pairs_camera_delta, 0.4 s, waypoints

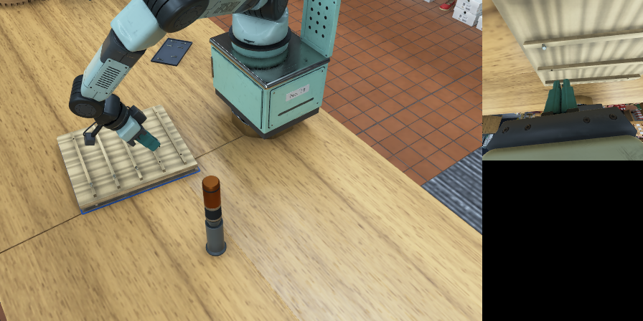R -227 -44 1177, 48 43 76, -50 -58 64, 6. Camera 912, -1 -69 -73

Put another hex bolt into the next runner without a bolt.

position x=+0 y=+30 z=-5 rotation rx=+4.5 ry=+1.8 rz=+5.8 grip=-6
